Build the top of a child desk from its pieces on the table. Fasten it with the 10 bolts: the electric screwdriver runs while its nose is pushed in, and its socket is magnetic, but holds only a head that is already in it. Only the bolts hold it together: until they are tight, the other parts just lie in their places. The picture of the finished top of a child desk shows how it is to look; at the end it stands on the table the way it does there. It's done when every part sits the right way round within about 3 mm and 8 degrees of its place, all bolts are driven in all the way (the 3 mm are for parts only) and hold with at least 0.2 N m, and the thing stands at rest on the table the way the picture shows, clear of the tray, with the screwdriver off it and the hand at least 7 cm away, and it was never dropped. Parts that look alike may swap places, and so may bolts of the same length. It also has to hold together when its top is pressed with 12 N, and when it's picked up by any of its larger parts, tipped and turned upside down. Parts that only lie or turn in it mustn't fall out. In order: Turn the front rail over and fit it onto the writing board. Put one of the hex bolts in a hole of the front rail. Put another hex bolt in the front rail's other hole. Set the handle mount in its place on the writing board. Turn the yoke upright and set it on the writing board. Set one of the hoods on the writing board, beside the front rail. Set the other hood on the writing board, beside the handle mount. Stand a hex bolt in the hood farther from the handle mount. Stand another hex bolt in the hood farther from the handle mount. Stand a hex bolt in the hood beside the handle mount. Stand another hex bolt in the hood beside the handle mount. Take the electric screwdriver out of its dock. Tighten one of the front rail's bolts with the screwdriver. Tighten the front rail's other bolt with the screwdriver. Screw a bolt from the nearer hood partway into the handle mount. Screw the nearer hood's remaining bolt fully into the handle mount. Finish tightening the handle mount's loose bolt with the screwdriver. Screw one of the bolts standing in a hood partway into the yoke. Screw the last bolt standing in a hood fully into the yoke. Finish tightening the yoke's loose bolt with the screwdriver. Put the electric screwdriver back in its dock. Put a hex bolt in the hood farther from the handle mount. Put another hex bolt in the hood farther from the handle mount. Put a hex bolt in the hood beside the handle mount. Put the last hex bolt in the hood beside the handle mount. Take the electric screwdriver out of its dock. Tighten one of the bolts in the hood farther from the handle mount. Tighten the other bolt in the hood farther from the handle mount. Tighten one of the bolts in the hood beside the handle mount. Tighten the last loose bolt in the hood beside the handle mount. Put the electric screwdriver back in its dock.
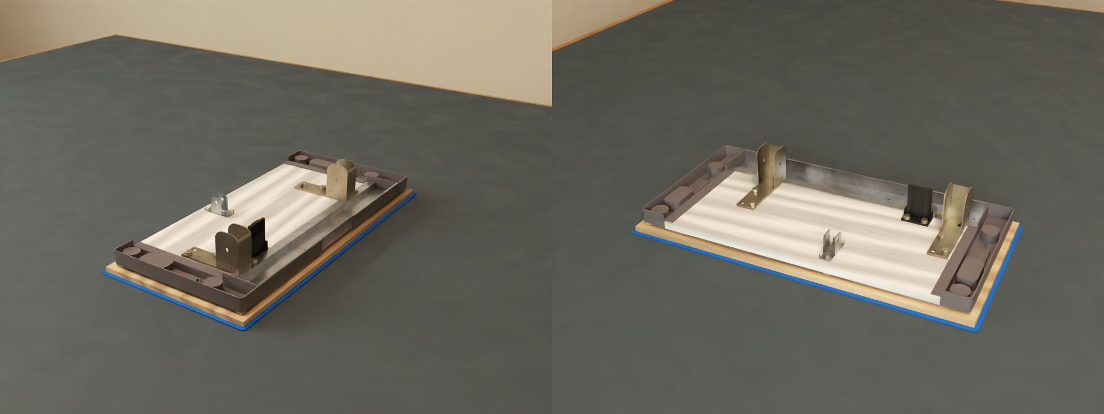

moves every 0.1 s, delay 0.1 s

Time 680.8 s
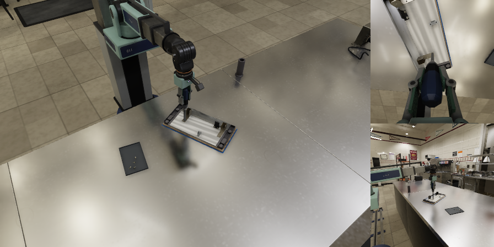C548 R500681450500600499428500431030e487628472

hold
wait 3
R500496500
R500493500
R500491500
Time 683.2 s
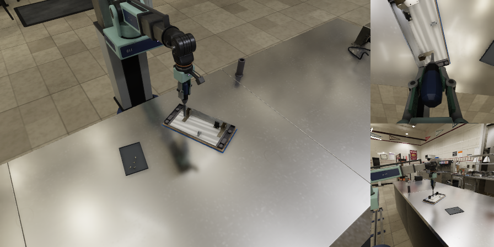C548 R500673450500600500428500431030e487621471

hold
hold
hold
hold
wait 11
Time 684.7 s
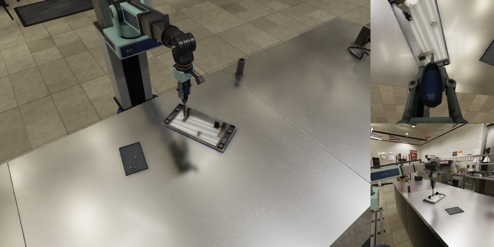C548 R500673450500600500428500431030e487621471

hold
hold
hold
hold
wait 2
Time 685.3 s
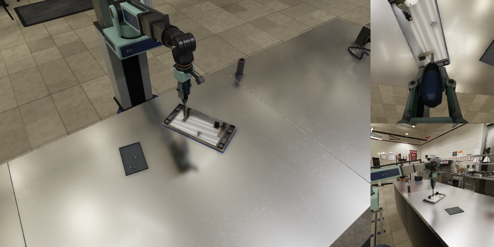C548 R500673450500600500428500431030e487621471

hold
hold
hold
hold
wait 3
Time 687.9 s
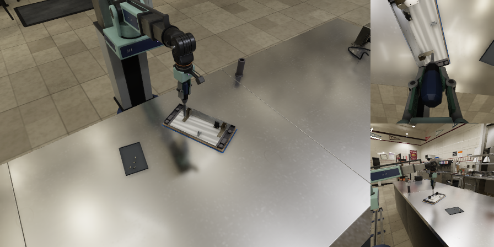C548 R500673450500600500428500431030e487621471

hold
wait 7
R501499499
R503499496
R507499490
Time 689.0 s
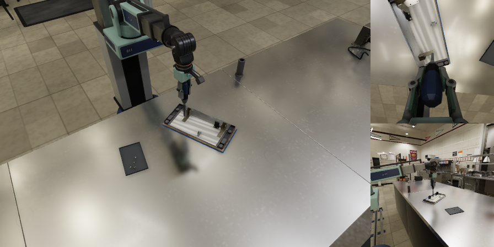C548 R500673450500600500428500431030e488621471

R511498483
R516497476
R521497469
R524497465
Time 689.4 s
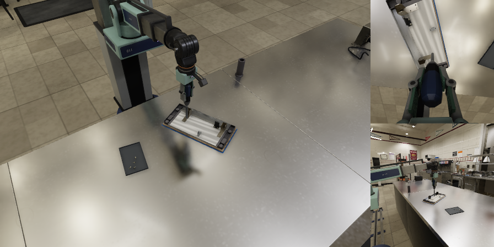C548 R505673443500600500428500431030e492620464

R525497463
R523498466
R519499471
R514500478
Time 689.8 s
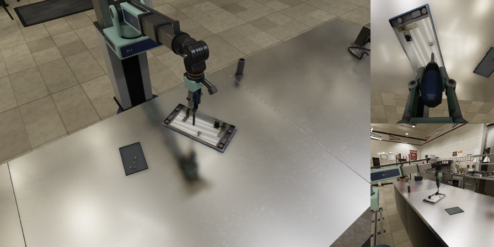C548 R512672432500600500428500431030e500619452

R508501486
R504501493
R502500497
hold
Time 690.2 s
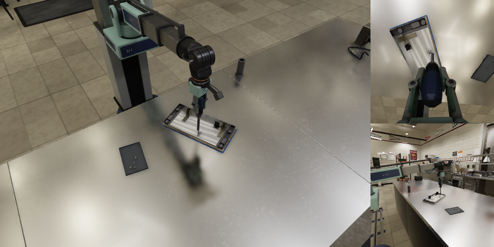C548 R515673427500600500428500431030e502620448

hold
hold
hold
hold
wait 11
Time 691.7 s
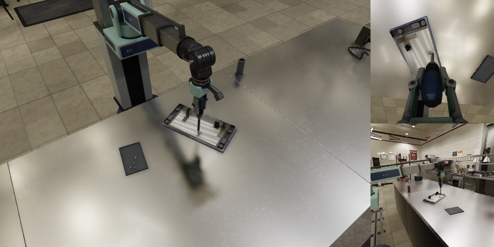C548 R515673427500600500428500431030e502620448

hold
hold
hold
hold
hold
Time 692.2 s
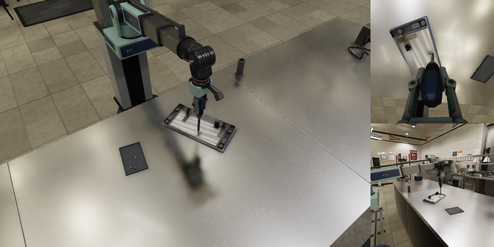C548 R515673427500600500428500431030e502620448

hold
hold
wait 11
R499503500
R499509501
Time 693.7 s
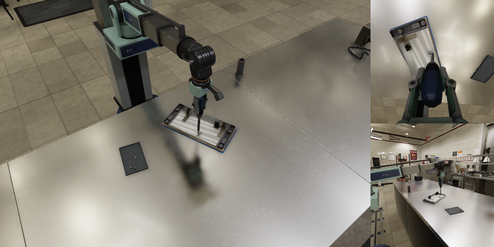C548 R515673427500600500428500431030e502620448

R499513500
R499514500
R500511500
R500509501
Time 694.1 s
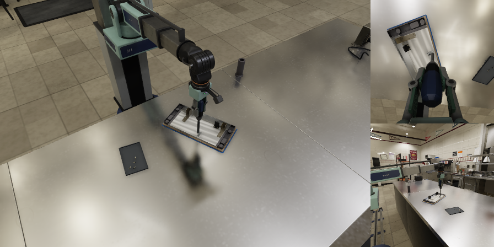C548 R515678427500600500428500431030e502624448

R501506501
R501504502
hold
hold
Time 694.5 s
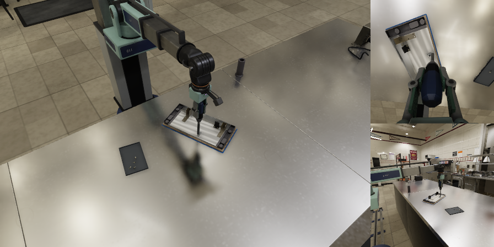C548 R515680428500600500428500431030e502626449

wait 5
R500500500
R500502500
R500504500
R500506500
R500505500
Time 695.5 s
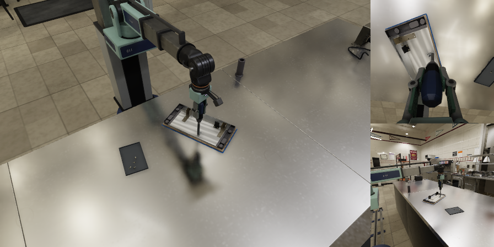C548 R515681428500600500428500431030e502627449

R500503500
R500501500
hold
hold
R500499500
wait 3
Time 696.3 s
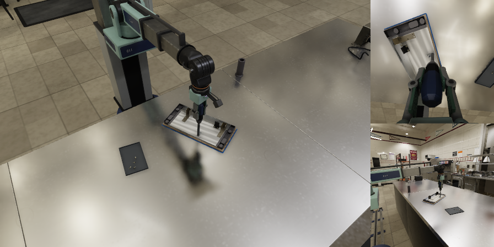C548 R515682428500600500428500431030e502627449

hold
hold
hold
R500500500
hold
R499500499
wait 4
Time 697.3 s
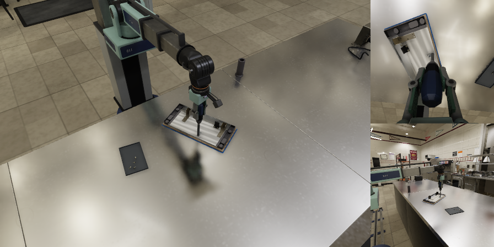C548 R515682427501600500428501431030e502627449

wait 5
R501501499
R502501500
hold
R501501501
hold
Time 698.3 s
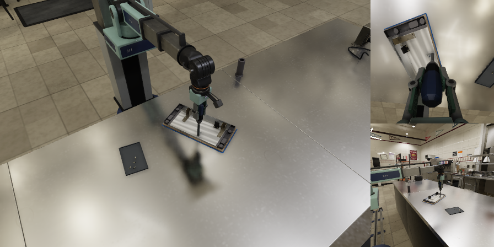C548 R516682427500600500428500431030e503628449

R500500502
R499500501
hold
R498500500
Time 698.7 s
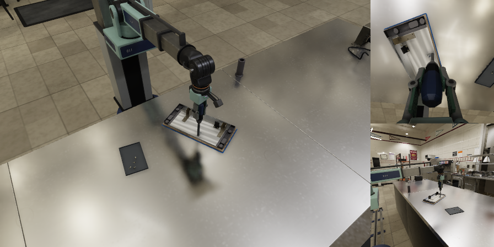C548 R515682428500600499428500431030e502627449

R499500499
hold
R500500499
R501500500
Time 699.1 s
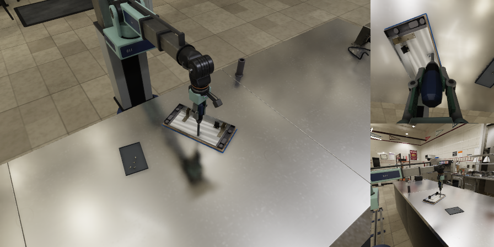C548 R515682428501600500428500431030e502627449

R500500501
hold
R499500501
hold
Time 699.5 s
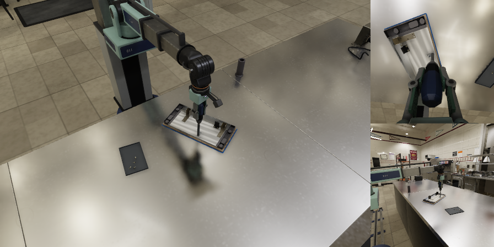C548 R515682428501600499428500431030e502627449

hold
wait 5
R499500500
R499500499
R500500498
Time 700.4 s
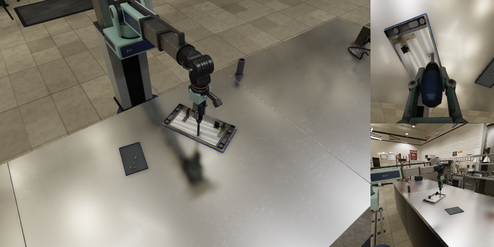C548 R515682428501600499428500431030e502627449

hold
R501500498
R502500499
hold
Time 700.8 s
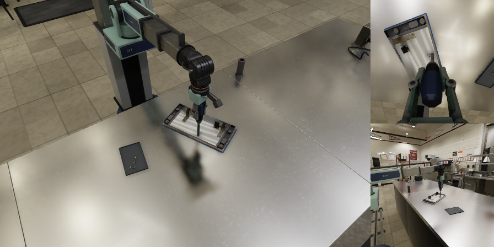C548 R515682427501600500428501431030e502627448

R502501500
R501501501
R501501502
hold
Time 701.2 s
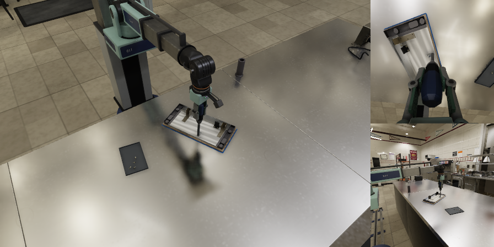C548 R516682428500600500428500431030e503628449

R500501502
R499501502
R498501501
hold
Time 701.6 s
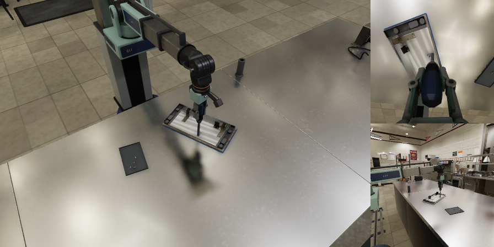C548 R515682428500600499428499431030e502628450

R498501500
R500501499
hold
R502501498
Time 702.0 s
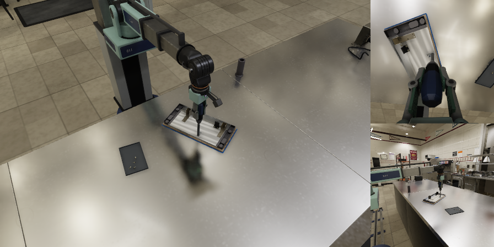C548 R515682428501600499428500431030e502628449

hold
hold
hold
hold
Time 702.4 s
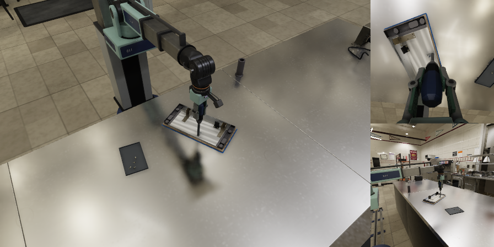C548 R516682427500600500428500431030e503628449

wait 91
R500502500
R499503500
R499504501
R500505500
R500505500
hold
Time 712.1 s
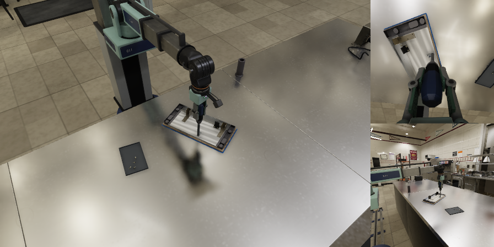C548 R515682428500600499428500431030e502628449

R500504500
hold
hold
hold
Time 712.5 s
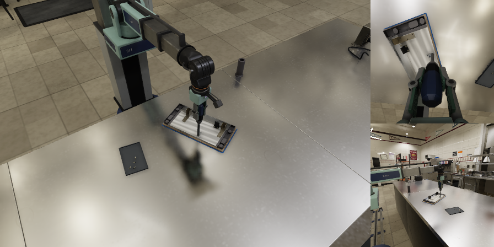C548 R515683428500600499428500431030e502628449

hold
hold
hold
hold
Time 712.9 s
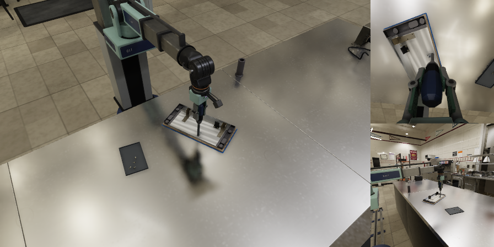C548 R515683428500600499428500431030e502628449

hold
hold
hold
hold
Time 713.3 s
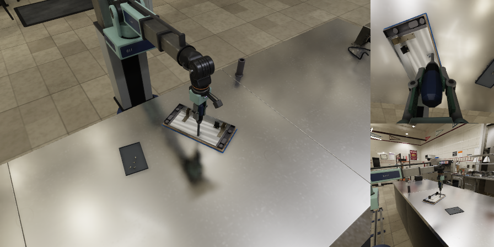C548 R515683428500600499428500431030e502628449

hold
hold
R500502500
R500501500
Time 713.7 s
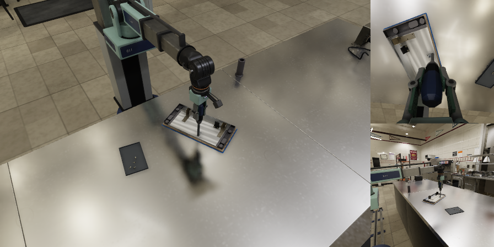C548 R515683428500600499428500431030e502628449

R500499500
R500499500
R500499500
hold
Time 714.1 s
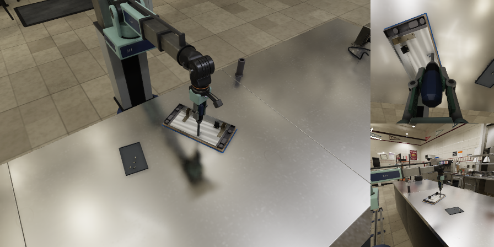C548 R515682428500600500428500431030e502628449

hold
hold
hold
hold
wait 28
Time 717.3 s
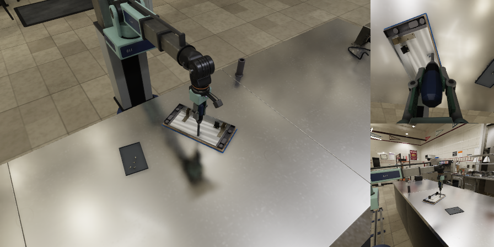C548 R515682428500600500428500431030e502628449

hold
hold
hold
hold
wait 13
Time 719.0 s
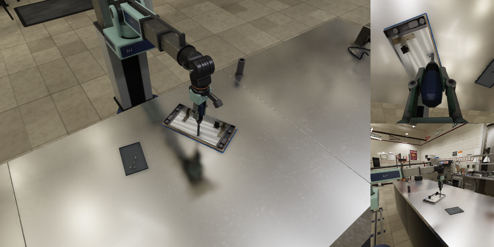C548 R515682428500600500428500431030e502628449

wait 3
R500499500
R500498500
R499495500500501500500
R499491500
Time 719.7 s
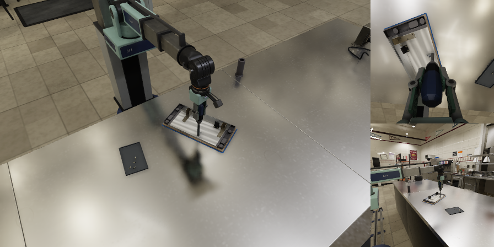C548 R515682428500600500428500431030e502628449

R497486503500505500500
R495483507499509500500
R492483514499517500500
R489483520499524500500
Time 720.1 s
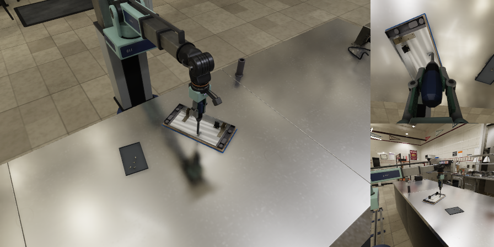C548 R514678429500600499423500436030e501624451

R486486527500532500500
R484488532500538500500
R482492537500542500500
R482495538501544500500
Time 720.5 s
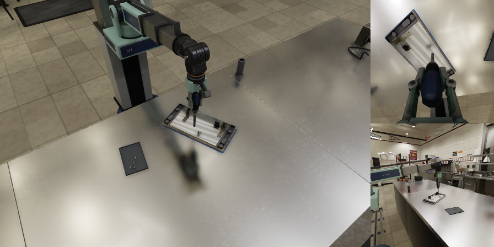C548 R509673439500600498403500475030e496620461

R482498537501543500500
R483499534501541500500
R485500529500535500500
R488501524500529500500
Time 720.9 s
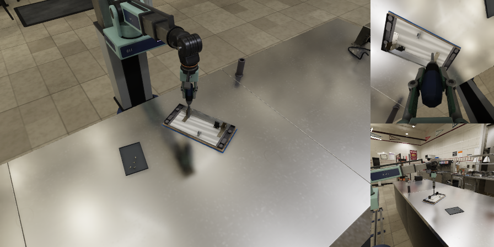C548 R504673450500600499402500518030e490620473

R492501517500520500500
R495501511500513500500
R497501505
hold
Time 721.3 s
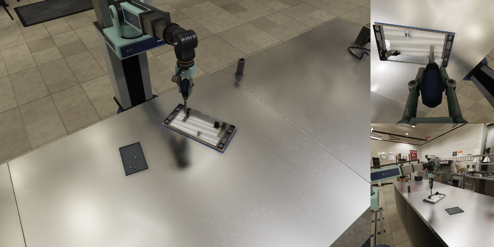C548 R501673455500600499408500540030e488621477

hold
R500499500
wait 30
R500502500
R501506501
R501510501
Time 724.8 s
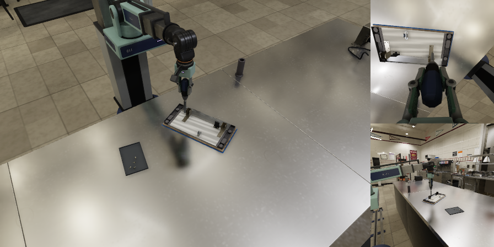C548 R501674456500600499409500541030e488622478

R501513501
R500513500
R500511500
R500507500
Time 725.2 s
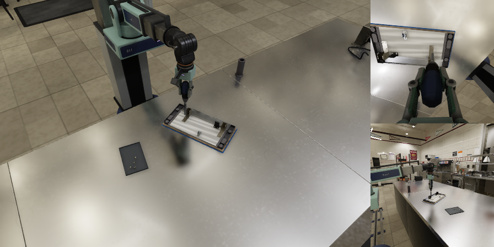C548 R501679456500600499409500541030e488626478

hold
hold
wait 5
R500501500
R500502500
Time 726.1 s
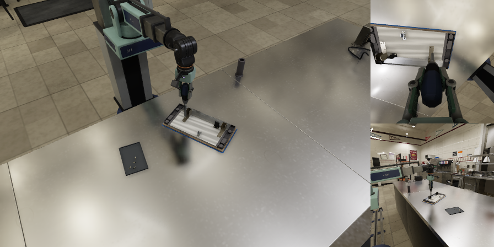C548 R501680456500600499409500541030e488627478

R500503500
R500502500500497500500
R500501500500490500500
R499500500500482500500
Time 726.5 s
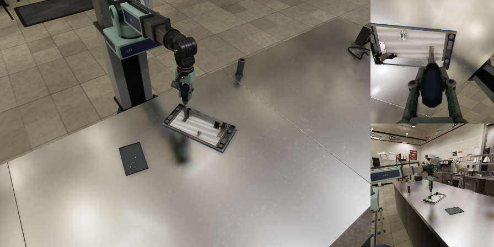C548 R501681456500600499408500539030e488627478

R499500500500477500500
R499499500500475500500
R500500500500475500500
R500500500500475500500
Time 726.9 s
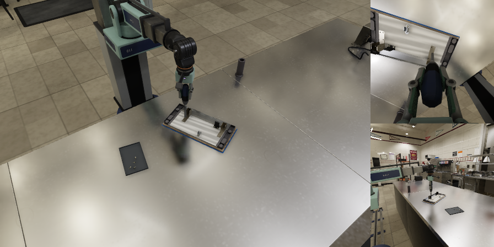C548 R501681456500600499401500514030e488628478

R500500500500475500500
R500500500500475501500
R500499500500475501500
R500499501500475501500
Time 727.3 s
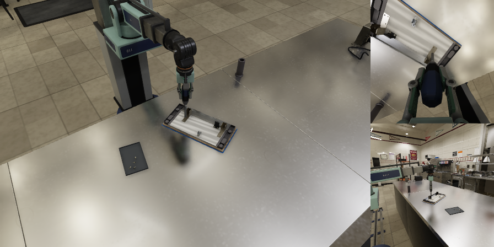C548 R501681456500600499401500485030e488628478

R500499501500475500500
R500500501500475500500
R500500500500475500500
R500500500501475500500
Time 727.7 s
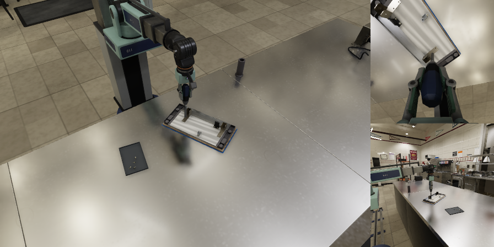C548 R501681456500600499412500453030e488628478

R500500500501475500500
R500500500500478500500
R500500500500486500500
hold
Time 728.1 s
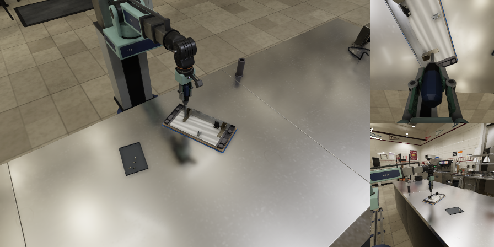C548 R501681456500600499425500434030e488628478

R500500500
hold
hold
hold
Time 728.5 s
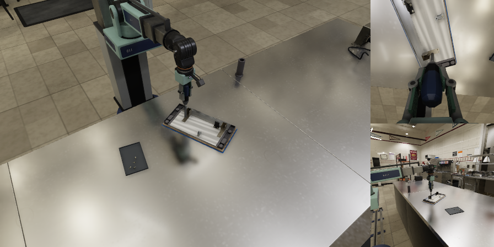C548 R501681456500600499427500431030e488628477

hold
R500498500
R500494500
R500492500
R500493500
hold
